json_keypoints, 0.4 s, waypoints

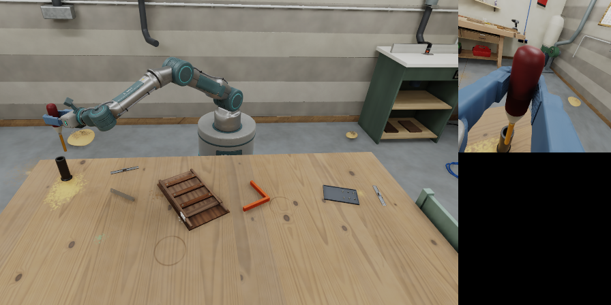R 399 -738 1079, -46 -87 -17, -89 47 -1, 32. Base. Camera 1534 -176 1654, -82 10 -56, 10 99 3
{"arm": {"points": [454.0, -633.0, 1099.3, 422.2, -750.0, 1079.5, 375.9, -725.6, 1079.2]}, "base": [0.0, 0.0, 0.000]}

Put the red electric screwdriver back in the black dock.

{"arm": {"points": [454.4, -631.6, 1100.7, 418.3, -746.3, 1081.0, 380.7, -726.6, 1080.6]}, "base": [0.0, -31.8, 0.000]}
